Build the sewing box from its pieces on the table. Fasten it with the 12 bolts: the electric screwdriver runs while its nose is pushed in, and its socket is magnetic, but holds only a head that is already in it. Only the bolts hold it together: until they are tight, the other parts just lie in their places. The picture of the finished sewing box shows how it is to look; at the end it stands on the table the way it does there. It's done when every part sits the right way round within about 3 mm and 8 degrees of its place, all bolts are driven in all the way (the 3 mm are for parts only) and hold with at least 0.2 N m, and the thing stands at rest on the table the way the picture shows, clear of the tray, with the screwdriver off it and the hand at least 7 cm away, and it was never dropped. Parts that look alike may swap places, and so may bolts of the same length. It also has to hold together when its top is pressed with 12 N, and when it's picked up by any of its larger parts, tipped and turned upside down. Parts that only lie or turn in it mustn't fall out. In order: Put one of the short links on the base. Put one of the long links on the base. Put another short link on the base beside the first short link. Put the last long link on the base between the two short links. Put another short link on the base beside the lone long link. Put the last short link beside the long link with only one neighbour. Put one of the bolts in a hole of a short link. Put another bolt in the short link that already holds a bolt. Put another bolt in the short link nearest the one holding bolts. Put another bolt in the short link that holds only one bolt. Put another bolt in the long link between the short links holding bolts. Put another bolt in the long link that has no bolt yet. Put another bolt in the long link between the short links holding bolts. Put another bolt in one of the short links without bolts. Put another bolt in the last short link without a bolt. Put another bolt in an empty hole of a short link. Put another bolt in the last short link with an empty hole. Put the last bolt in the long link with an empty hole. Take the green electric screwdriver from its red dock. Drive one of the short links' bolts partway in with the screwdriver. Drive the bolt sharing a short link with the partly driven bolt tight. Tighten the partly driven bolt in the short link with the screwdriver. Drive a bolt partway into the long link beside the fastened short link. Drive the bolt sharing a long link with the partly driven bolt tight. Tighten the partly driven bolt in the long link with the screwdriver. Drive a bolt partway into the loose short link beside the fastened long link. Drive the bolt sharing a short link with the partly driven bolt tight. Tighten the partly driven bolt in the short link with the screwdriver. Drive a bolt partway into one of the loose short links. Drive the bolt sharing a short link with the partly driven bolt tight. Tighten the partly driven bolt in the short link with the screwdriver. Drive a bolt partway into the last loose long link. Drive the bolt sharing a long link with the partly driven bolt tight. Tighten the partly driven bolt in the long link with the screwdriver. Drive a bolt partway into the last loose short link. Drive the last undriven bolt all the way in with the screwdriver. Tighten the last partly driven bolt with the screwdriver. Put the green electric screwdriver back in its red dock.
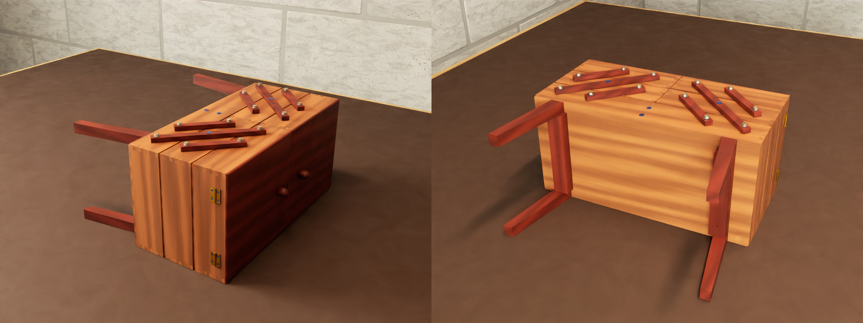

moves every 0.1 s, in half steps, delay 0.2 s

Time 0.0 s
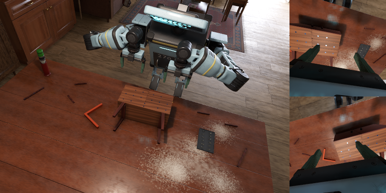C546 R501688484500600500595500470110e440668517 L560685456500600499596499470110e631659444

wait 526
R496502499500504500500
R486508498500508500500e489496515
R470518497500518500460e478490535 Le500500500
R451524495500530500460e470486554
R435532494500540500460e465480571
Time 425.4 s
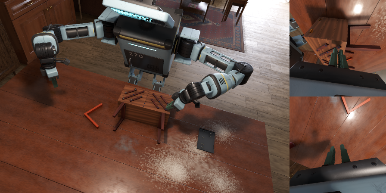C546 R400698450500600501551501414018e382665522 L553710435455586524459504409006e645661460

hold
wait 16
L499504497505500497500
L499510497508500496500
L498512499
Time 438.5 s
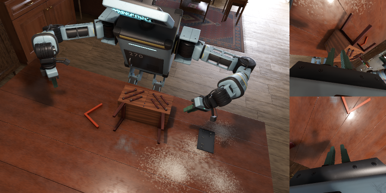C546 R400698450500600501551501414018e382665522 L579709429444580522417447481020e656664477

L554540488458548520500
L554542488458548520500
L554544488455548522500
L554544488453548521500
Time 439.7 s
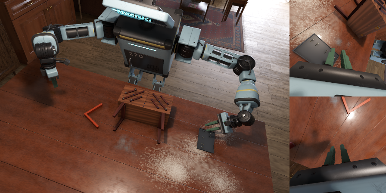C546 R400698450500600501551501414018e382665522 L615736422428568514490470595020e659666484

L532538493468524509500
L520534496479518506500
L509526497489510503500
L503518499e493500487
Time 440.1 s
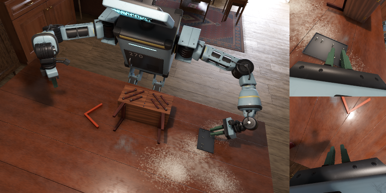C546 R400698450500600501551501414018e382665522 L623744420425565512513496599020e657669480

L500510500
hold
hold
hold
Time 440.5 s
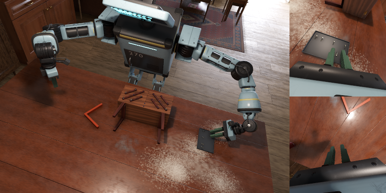C546 R400698450500600501551501414018e382664522 L623748420425565513516499599020e655670477

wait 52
L500500500500500500492
L501506498500498500500
L501510498
L500514500500496500500
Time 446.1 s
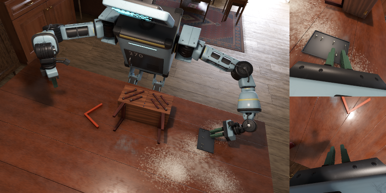C546 R400698450500600501551501414018e382665522 L623748420425565512516499599013e655670477

L502516501
L502512501
L500508500
L498504499
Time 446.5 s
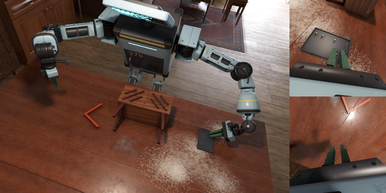C546 R400698450500600501551501414018e382665522 L624751420425565511513499599012e655671476

hold
L500502500500500500488
hold
hold
hold
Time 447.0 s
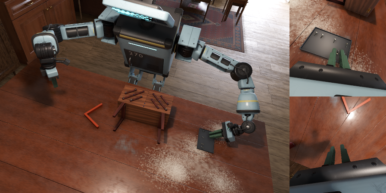C546 R400698450500600501551501414018e382665522 L624751420424565511513499599008e654672476

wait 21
L500498500
L500492500
L496482501502498501500
L488470505507496498500
L477458512514492494500
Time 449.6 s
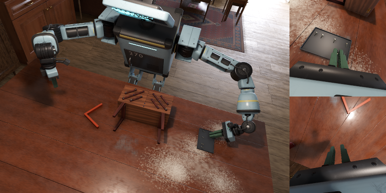C546 R400698450500600501551501414018e382665522 L624751420425565511513499599006e655671476

L463446518522486490500
L450440524531480487500
L440440529539474483500e516488536
L433442531544472480500
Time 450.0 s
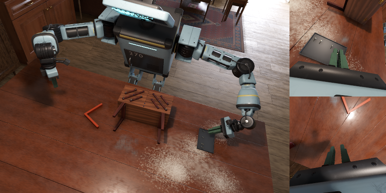C546 R400698450500600501551501414018e382665522 L619742422427567512506489599006e658667482

L430440535545470478500
L428438534543468476500
L428440536541466475500
L430440535541466475500
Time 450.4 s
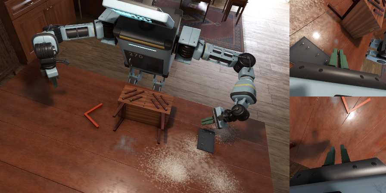C546 R400698450500600500551500414018e382665522 L605729429434573519483461590006e660665488

L429440532539466475500
L427444531538466474500
L428448534536464474500
L428454536534464471500
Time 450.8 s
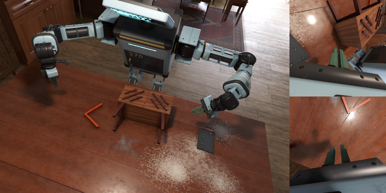C546 R400698450500600501551501414018e382665522 L589716436443578526453443567006e660664487

L424468535534464471500e474494443
Re500498500 L418482535532464470500
L413494535531464470500e460492428
Re501506498 L414500540529462469500
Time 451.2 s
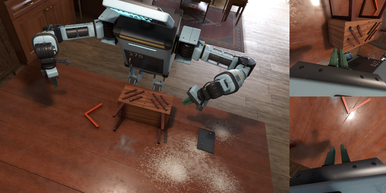C546 R400698450500600501551501414018e382665522 L573706443453582532426443536006e656664477

L414494540527460469500e444482426
L415502542527462467500
L413498542524462466500
L411500543524460466500
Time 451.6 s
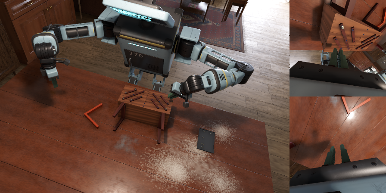C546 R400698450500600501551501414018e382666522 L554705452463585538409459502006e645662461

L408500544522460465500e401476429
L414502540519462466500
L425508531516466469500
L442518524514474475500
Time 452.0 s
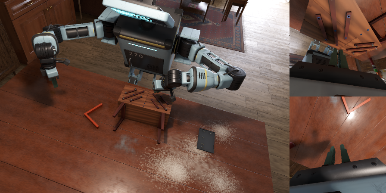C546 R400698450500600501551501414018e382665522 L535705461474586543406486470006e626658444

L460518514509482484500
L476518509505490491500
L491514503
L498510499
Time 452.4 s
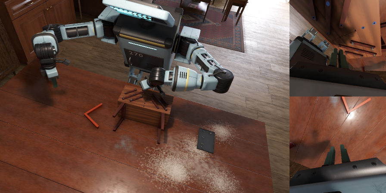C546 R400698450500600501551501414018e382665522 L521708466481586547413507451006e609656436

hold
hold
hold
hold
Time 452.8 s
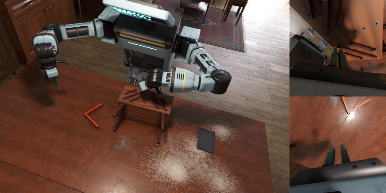C546 R400698450500600501551501414018e382665522 L520710467481586548414509450006e607657435

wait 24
L500504500
L502508501501498496500
L502510501
L500510500501500498500
L498510499
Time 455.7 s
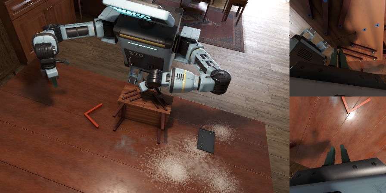C546 R400698450500600501551501414018e382665522 L520711467482586548414510449006e607658435

hold
L500504500
L499502502
L499502502
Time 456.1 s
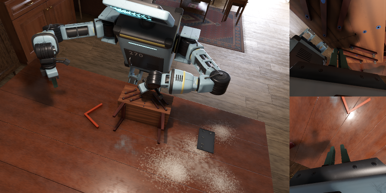C546 R400698450500600501551501414018e382665522 L520713467483586548414511450006e606659435

hold
L501502498
hold
L501500498
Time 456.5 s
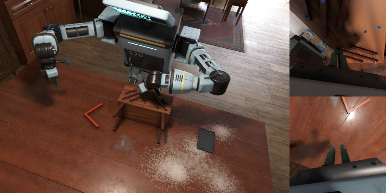C546 R400698450500600501551501414018e382665522 L520713467483586548414511450006e606659435

hold
L498500499
L500502500
hold
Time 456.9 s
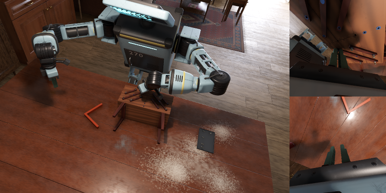C546 R400698450500600501551501414018e382665522 L520713467483586548414511450006e606659435

hold
hold
hold
hold
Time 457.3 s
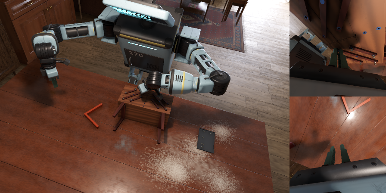C546 R400698450500600501551501414018e382665522 L520714467483586548414511450006e606659435

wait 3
L500502500
L500504500
L500504500
L500504500500500500514
L500502500500500500506
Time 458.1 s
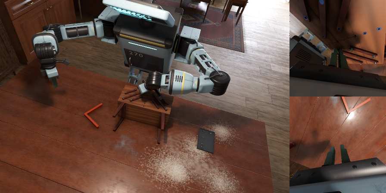C546 R400698450500600501551501414018e382665522 L520714467483586548414511450006e606659435

hold
L500500500
hold
hold
